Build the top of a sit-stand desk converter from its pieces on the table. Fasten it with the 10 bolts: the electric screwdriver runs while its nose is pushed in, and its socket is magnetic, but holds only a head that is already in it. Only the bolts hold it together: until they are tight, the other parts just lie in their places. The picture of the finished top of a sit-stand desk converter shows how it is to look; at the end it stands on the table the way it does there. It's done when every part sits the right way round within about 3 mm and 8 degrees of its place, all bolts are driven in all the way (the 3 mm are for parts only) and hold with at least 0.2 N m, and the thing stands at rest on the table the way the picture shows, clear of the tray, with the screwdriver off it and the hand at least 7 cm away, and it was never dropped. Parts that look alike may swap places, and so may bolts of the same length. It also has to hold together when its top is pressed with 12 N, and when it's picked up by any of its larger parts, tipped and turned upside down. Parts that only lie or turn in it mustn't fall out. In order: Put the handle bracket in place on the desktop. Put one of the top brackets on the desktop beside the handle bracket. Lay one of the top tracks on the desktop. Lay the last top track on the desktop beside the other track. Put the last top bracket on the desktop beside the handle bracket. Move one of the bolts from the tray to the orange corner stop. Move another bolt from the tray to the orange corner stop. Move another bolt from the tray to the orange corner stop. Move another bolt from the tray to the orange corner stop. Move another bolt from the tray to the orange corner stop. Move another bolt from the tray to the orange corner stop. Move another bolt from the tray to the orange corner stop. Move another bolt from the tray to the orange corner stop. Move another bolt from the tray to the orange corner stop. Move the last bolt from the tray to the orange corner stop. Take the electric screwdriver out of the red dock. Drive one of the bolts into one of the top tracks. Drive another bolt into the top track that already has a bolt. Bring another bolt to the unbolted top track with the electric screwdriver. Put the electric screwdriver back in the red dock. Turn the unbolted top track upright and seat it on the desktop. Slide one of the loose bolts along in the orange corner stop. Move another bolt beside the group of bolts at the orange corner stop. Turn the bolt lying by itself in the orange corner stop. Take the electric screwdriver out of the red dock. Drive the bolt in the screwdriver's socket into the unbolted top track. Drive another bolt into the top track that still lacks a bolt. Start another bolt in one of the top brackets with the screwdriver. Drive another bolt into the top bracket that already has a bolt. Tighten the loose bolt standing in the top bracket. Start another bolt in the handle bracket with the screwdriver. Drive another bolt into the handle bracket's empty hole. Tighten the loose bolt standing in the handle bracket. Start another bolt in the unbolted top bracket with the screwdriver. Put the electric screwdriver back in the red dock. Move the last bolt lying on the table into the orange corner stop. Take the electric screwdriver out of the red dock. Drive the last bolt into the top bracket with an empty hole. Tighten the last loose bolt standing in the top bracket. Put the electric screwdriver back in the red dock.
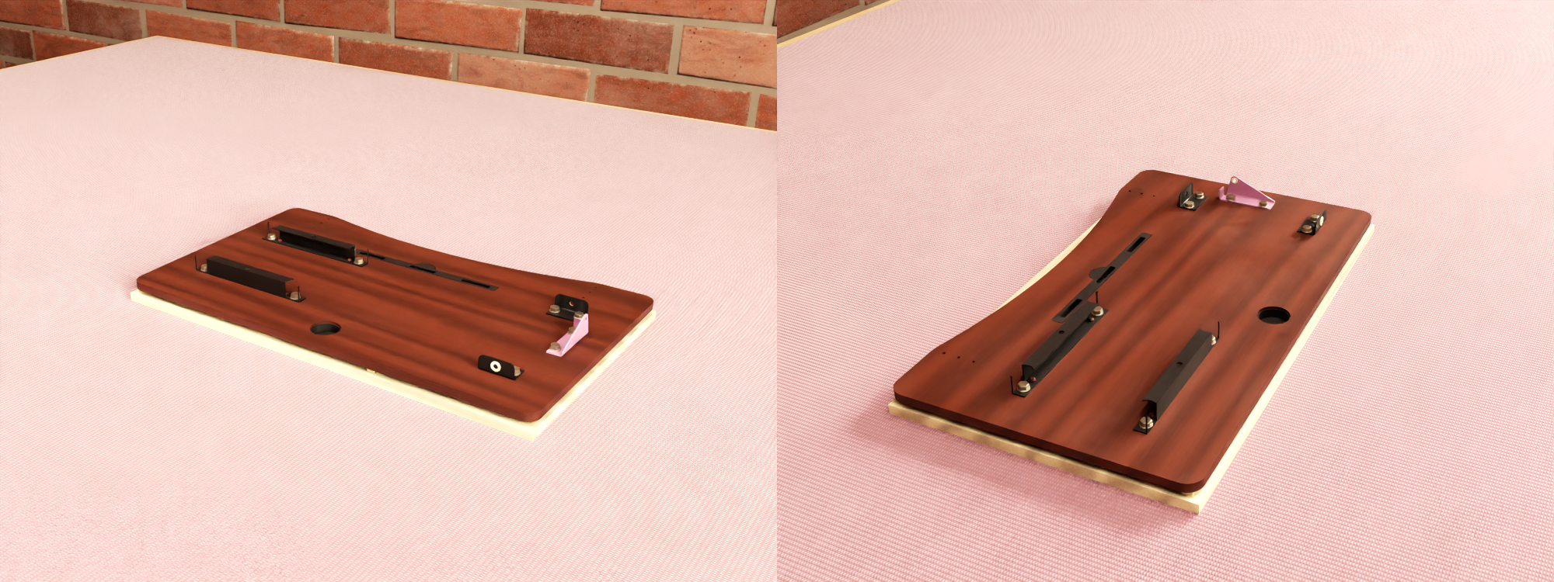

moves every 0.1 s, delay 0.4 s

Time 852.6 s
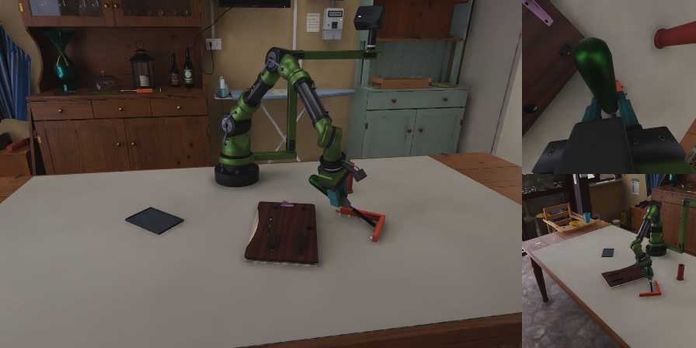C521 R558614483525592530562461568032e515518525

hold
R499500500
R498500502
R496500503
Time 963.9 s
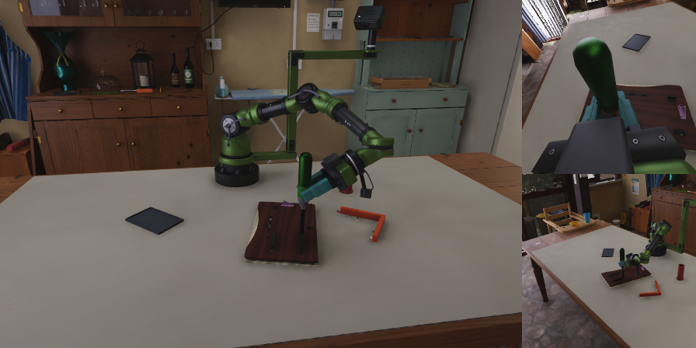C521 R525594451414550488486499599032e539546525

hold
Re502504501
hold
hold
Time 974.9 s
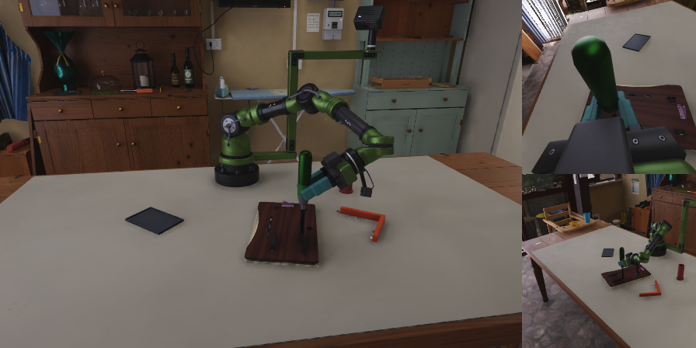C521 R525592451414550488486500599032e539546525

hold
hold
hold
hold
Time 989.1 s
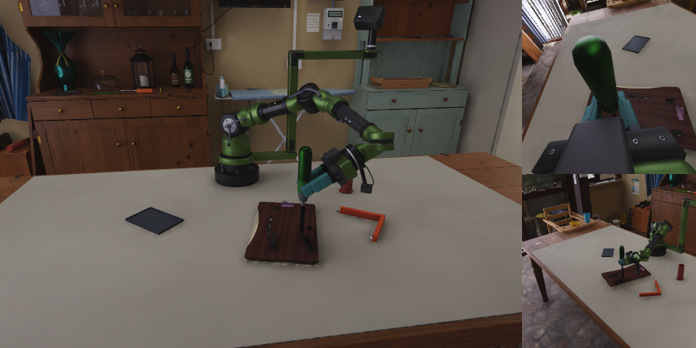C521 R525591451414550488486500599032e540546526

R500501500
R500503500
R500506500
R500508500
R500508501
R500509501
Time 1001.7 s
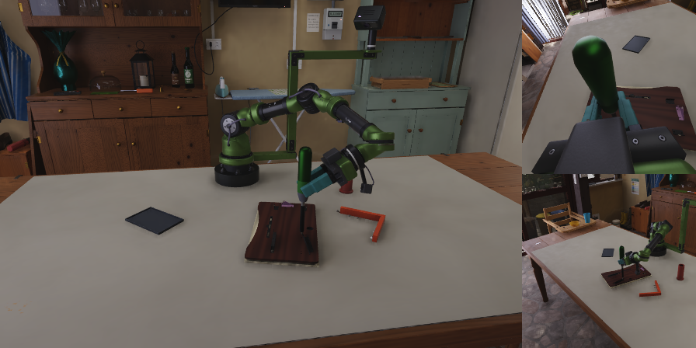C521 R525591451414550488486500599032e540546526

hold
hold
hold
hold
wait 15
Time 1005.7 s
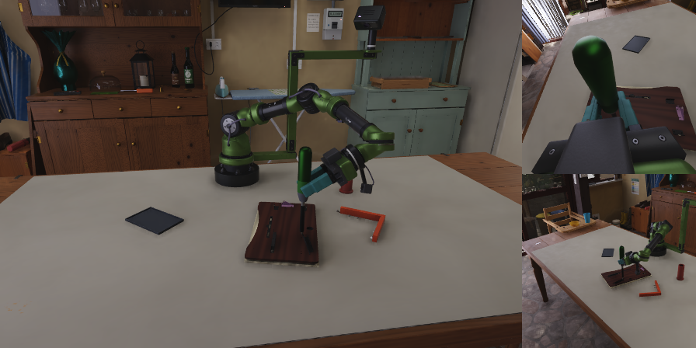C521 R525591451414550488486500599032e540546526

hold
hold
hold
hold
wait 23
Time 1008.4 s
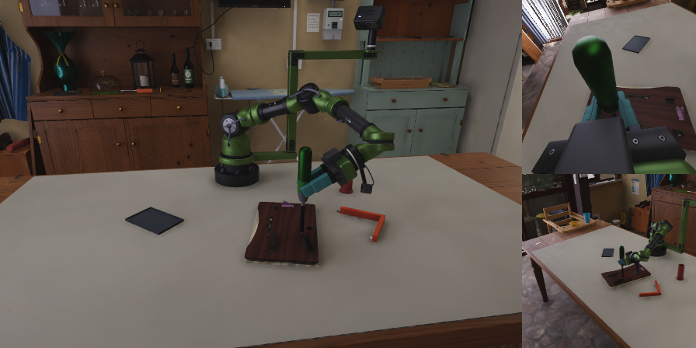C521 R525591451414550488486500599032e540546526

hold
hold
hold
hold
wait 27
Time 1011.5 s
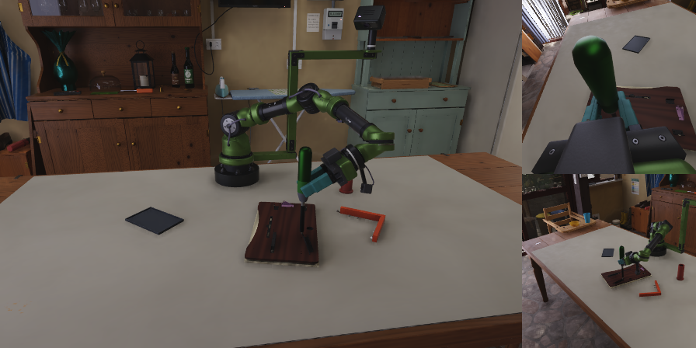C521 R525591451414550488486500599032e540546526

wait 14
R500499500
R499495501
R499490501
R499487500
R500486501500501499500
R502487504501502496500
R504488508501504493500
R507489511501507489500
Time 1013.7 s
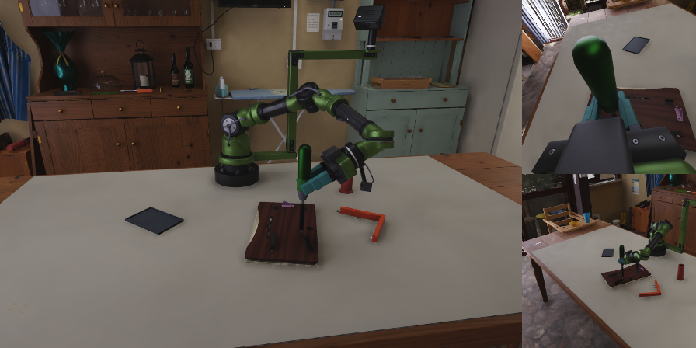C521 R524589451414550488486500599032e540545526

R510490514501509487500
R511493516500510486500
R512496518500511485500
R512498519500511485500
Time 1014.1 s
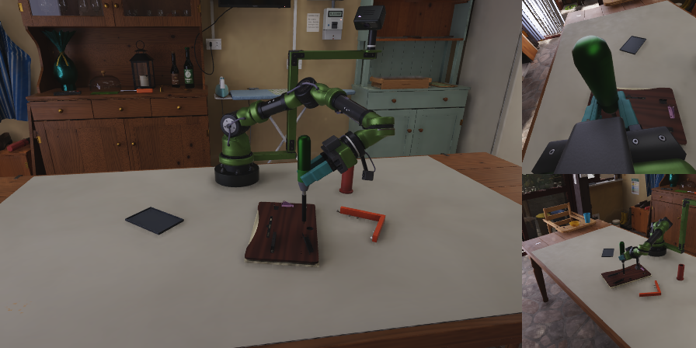C521 R525583453417556492490500599032e538541527

R512498520499511486500
R514499520498512487500
R514500520497513487500e488479510
R514500521497513488500e483476509
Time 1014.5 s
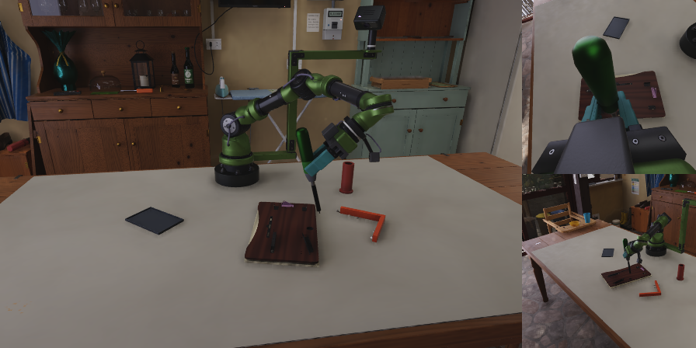C521 R530580460431572503505500600032e534535527

R515500521497514488500e481476509
R515501521496515489500e481478509
R515501522496515491500e481480510
R516500524497516492500e482482510
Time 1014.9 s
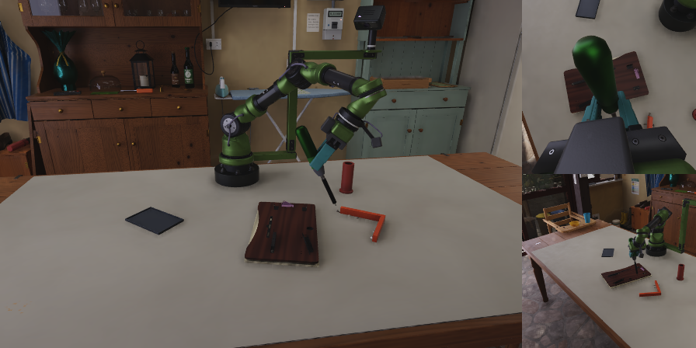C521 R536580469450586511523501597032e530527532

R516499525497517493500e482483510
R516497526497517495500e484485509
R516496527498518497500e486488508
R516495528499518499500e489492505
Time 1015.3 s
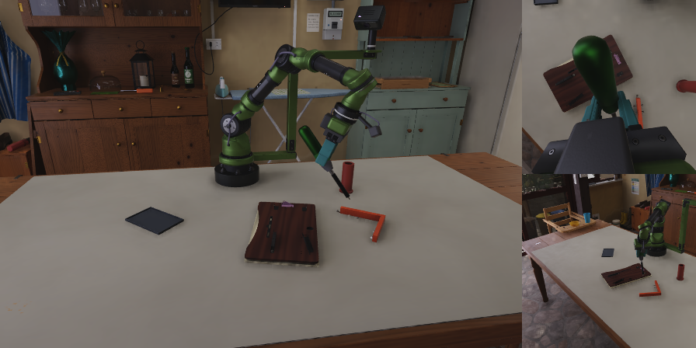C521 R543581478468594514544501590032e522517536

R517493528501518501500
R517491528503518502500
R516490528505518503500e500500501
R514490527507517504500
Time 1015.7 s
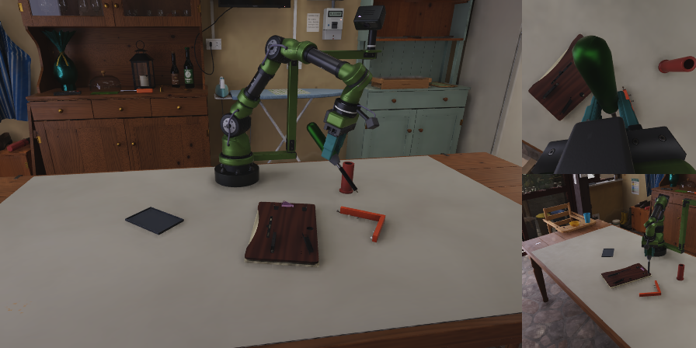C521 R550581489480597516566501575032e515510540

R514490526508516504500
R515490526509515504500
R514490524511515504500
R513490523512514504500
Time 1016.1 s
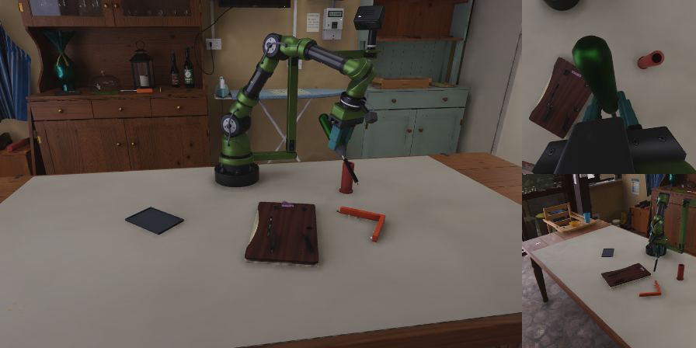C521 R558578502483595525584501554032e514509542

R512491523513513504500
R512491523514512503500
R511491522514512502500
R511491520514512502500
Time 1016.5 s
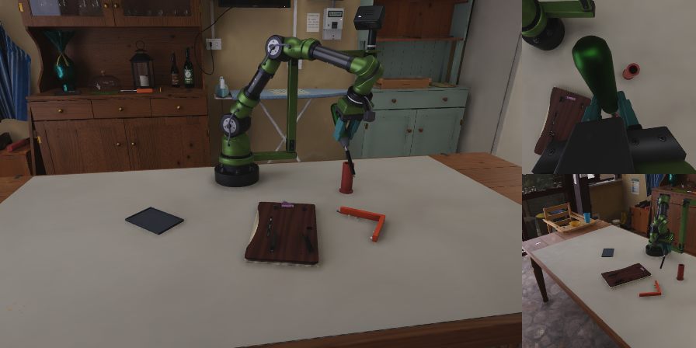C521 R564573513486590541595500532032e516510542

R510492518515511501500
R510494517515511500500
R509494517515510500500
R508495515513508500500
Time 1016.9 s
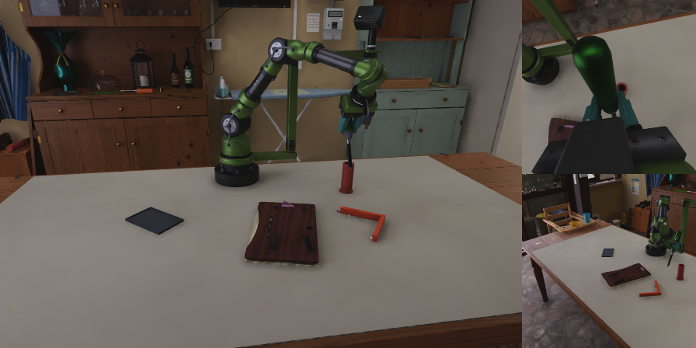C521 R569570523492579561599500513032e518512541

R507497511511507500500
R505498507508505499500
R503498504505503499500
R501499502
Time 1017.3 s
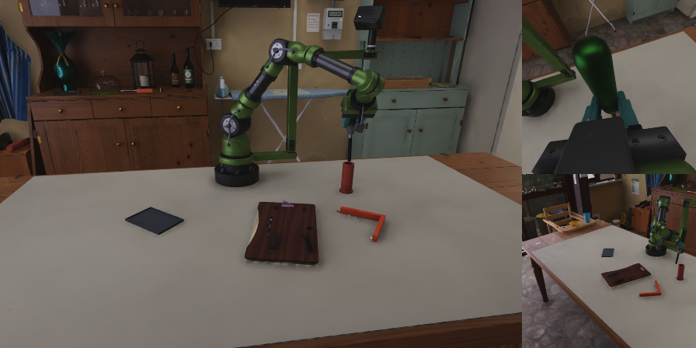C521 R574567530502565576600500498032e519513540

hold
hold
R500499500
hold
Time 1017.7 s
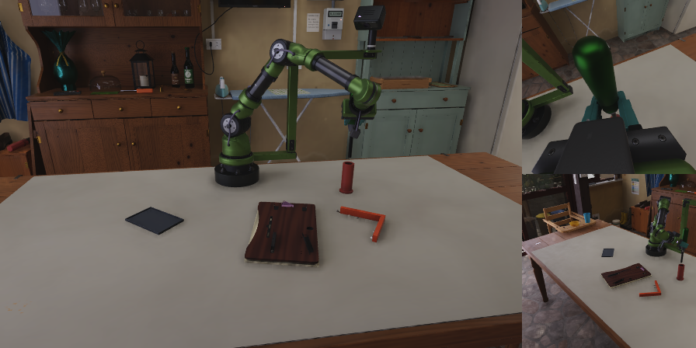C521 R576566534510553584599500488032e520513540

hold
R500499500501500500500
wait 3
R500501500
R500506500
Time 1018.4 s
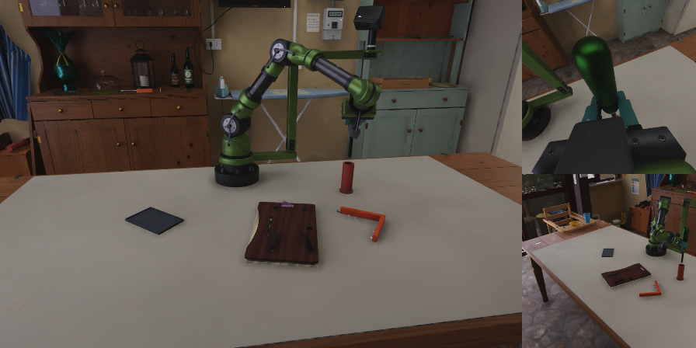C521 R576566535510552585599500488032e520513540

R500512500
R500518501
R501523501
R500529500
R500533499
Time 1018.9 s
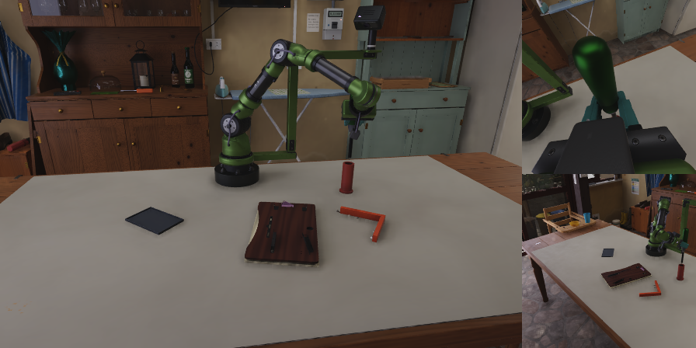C521 R576567535510552585599500488032e520513540

R500535500
R500533500
R500526500
R500519499
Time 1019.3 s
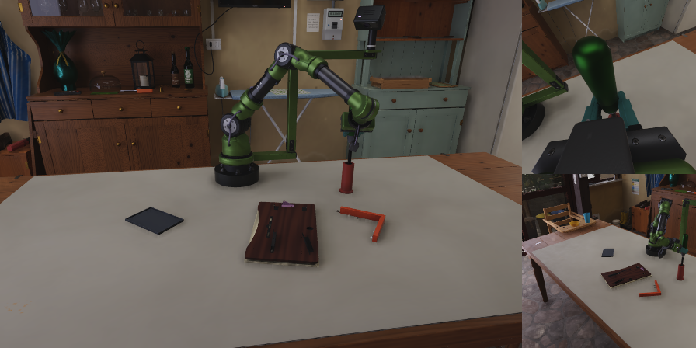C521 R577578535510552585599500489032e524516539

R500513499
R500508500
hold
R500501501500500500528
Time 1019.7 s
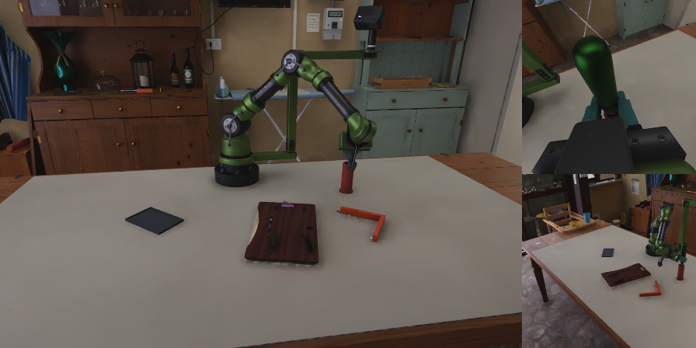C521 R577592535510552585599500488032e529522538

hold
hold
hold
hold
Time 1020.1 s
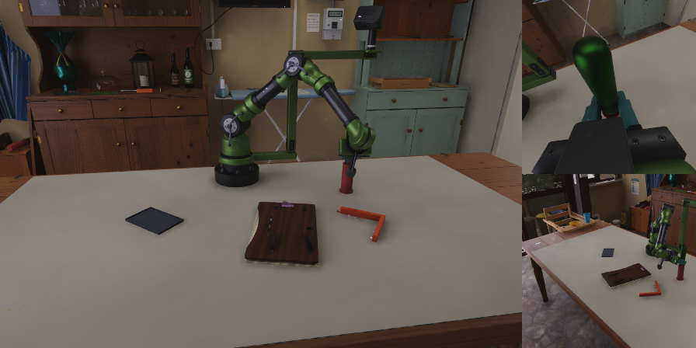C521 R576596535510552585599500488032e531523537

hold
hold
hold
hold
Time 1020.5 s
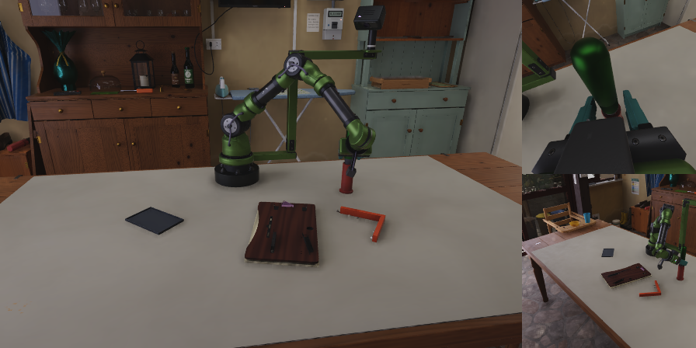C521 R577596535510552585599500488058e531523537

hold
hold
Re503501504
hold
hold
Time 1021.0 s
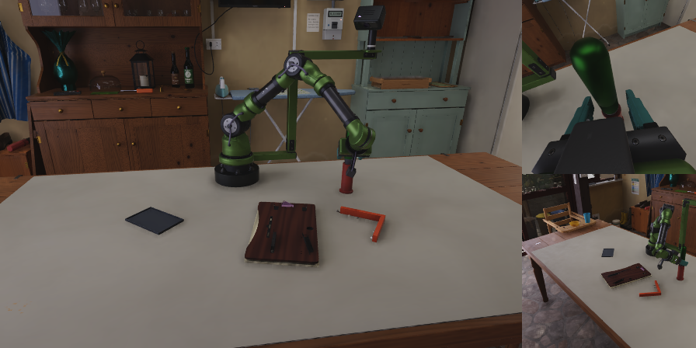C521 R576596535510552585599500488060e531523537

hold
hold
hold
hold
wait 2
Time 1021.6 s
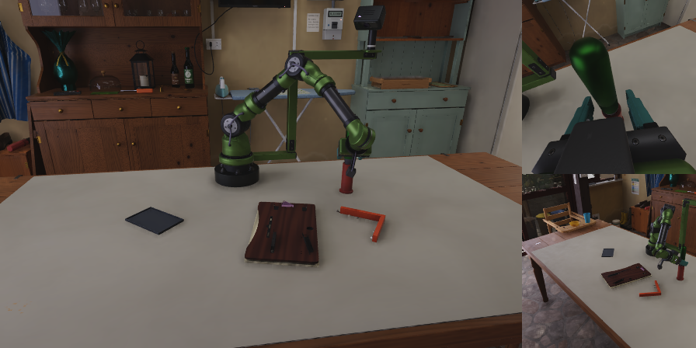C521 R576596535510552585599500488060e531524538

hold
hold
hold
hold
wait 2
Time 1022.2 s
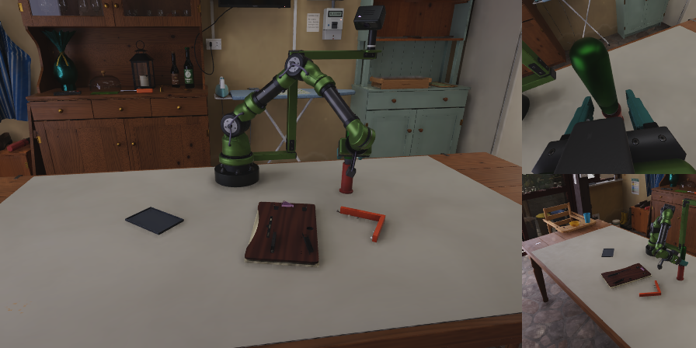C521 R576596535510552585599500488060e531524538

hold
hold
hold
hold
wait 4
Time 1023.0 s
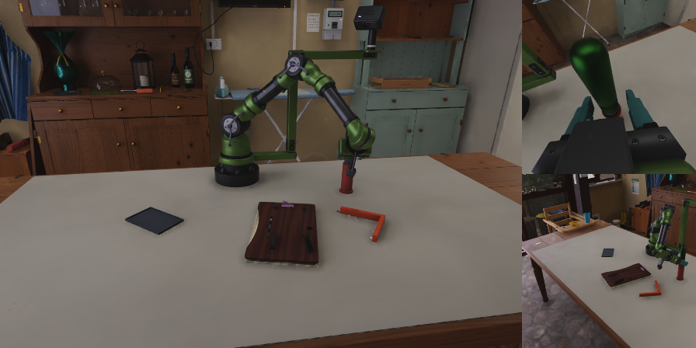C521 R576596535510552585599500488060e531524538

hold
hold
hold
hold
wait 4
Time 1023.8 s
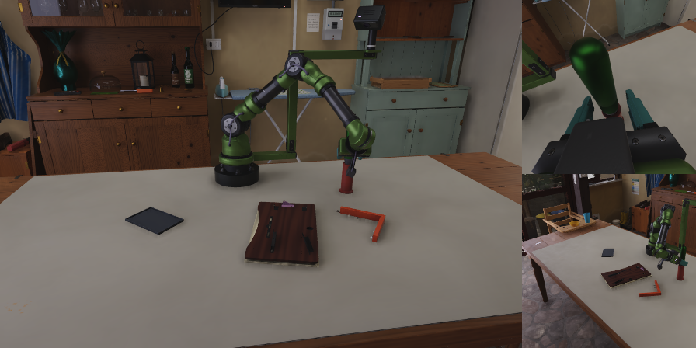C521 R576596535510552585599500488060e531524538

hold
hold
hold
hold
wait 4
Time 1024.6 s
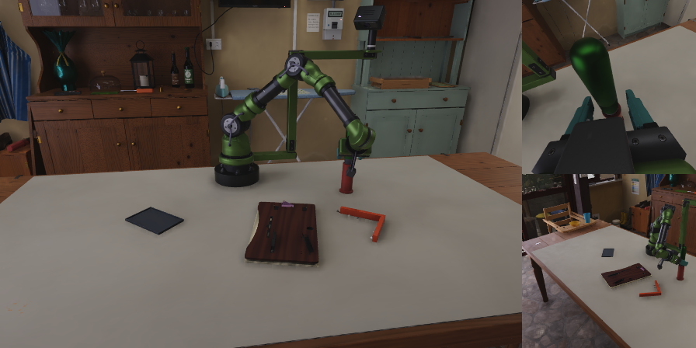C521 R576596535510552585599500488060e531524538

hold
hold
hold
hold
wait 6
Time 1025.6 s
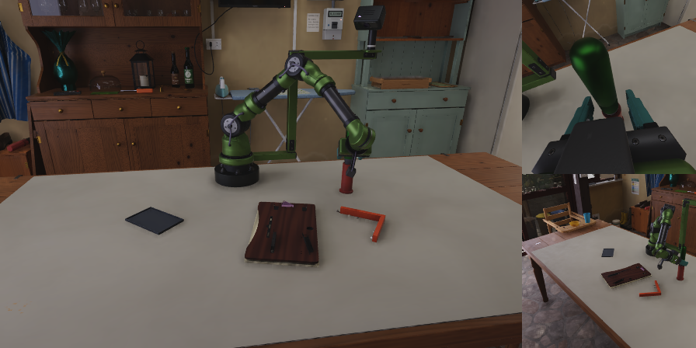C521 R576596535510552585599500488060e531524538

hold
hold
hold
hold
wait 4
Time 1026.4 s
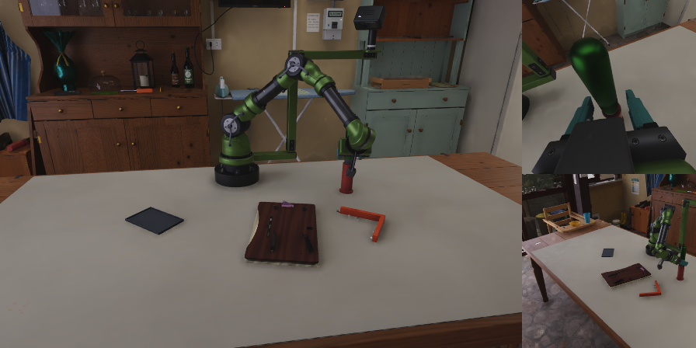C521 R576596535510552585599500488060e531524538

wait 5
R500499499
R499496493
R498492486
R497488478
R496484472499500500500
R495485469497498500500
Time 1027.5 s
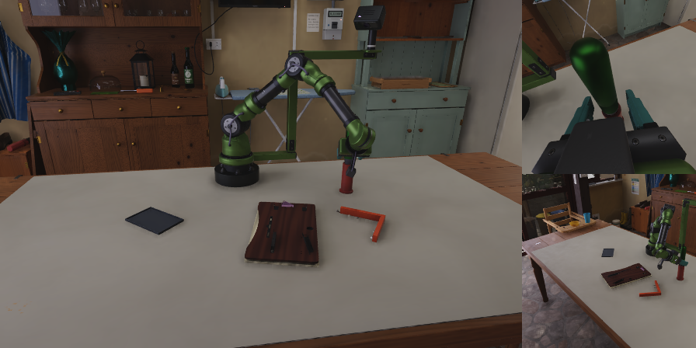C521 R576596535510552585599500488060e531524538

R493488470494495500500
R490495474491491501500
R489502479488488500500
R488504480487488499500
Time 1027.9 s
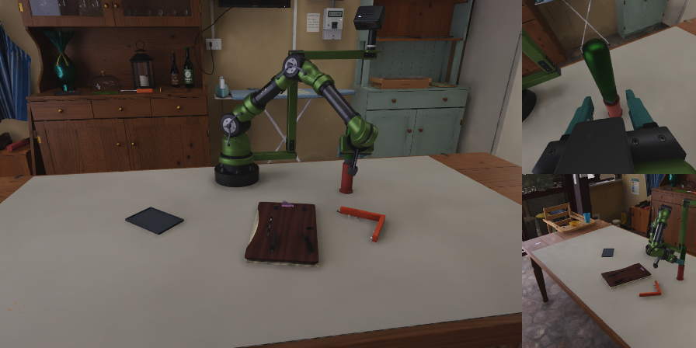C521 R575591526510553584599500488060e529524533

R488504479487487499519
R488505478487487499500
R488506478488487498500
R488505478488486497500
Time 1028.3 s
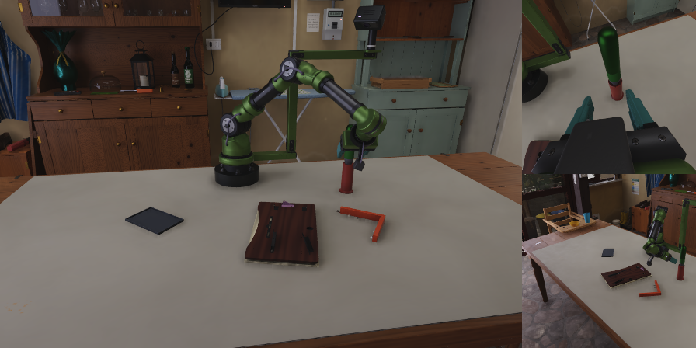C521 R571588514499564577600500501060e527525528

R488505477488486497500
R488506476489486497500
R488507476490485496500
R488507474491485495500
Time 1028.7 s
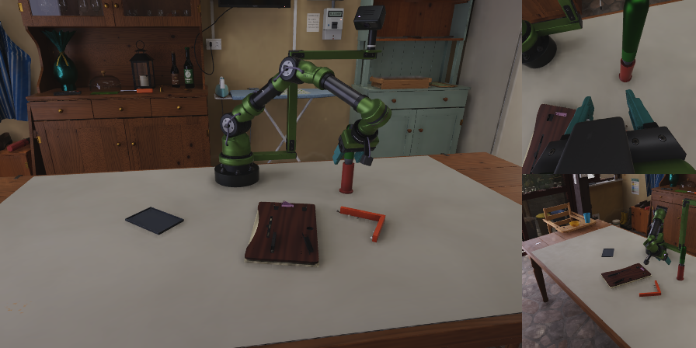C521 R565590504487577562598500521066e526525528

R488506474492485495500
R487506474492484495500
R487506474493483495500
R488507474494484495500
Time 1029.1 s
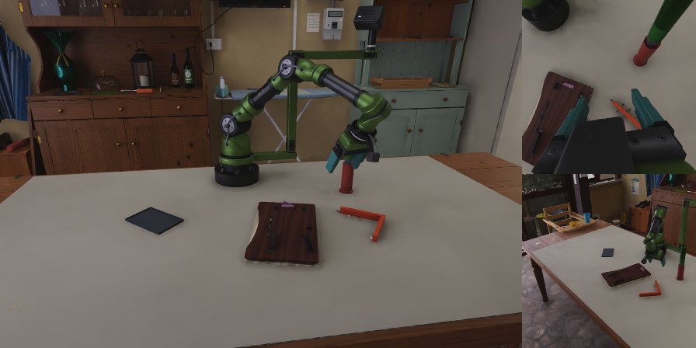C521 R560593494479587545591500542079e525524528

R488507473494484495500
R487508473495483496500
R486508474496482496500
R486510474497482496500
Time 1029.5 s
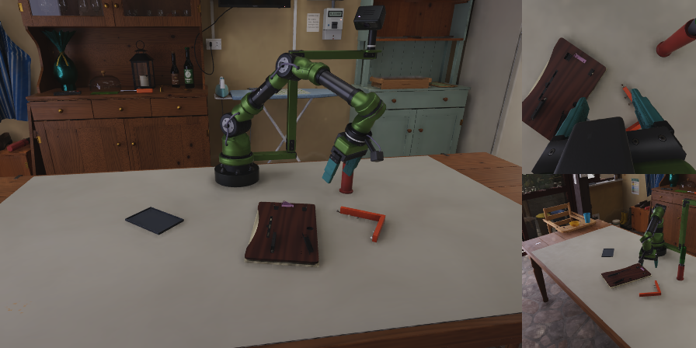C521 R554596483477593529578500563079e523523527

R486510473497483496500
R486511472498483496500
R486511472499482497500
R487512473499482498500
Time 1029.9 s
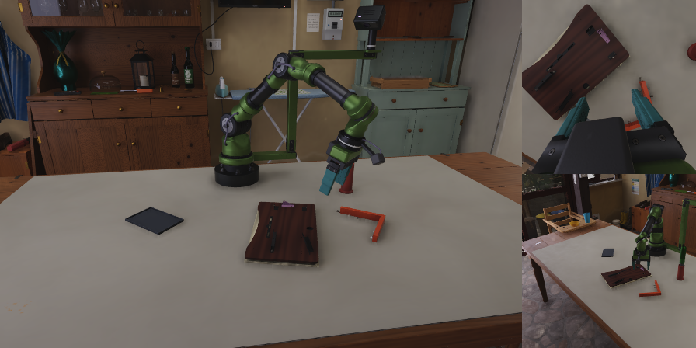C521 R548599471477596516558500581079e521522525

R487513474499482498500
R487514473499482499500
R487515474499483499500
R489516478500485499500
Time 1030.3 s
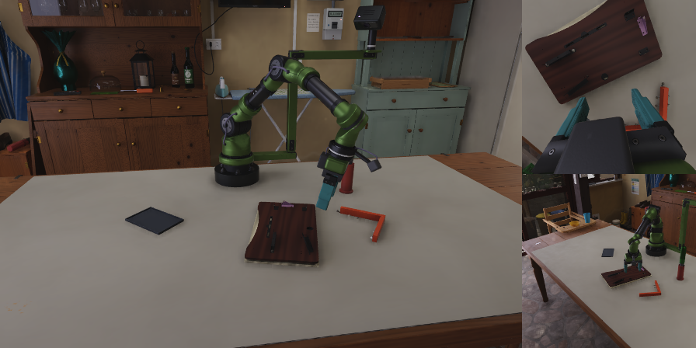C521 R542604459479598508535500594079e518524519

R491516482500488499500
R494515488500492500500
R497513494499496500500
R499507498
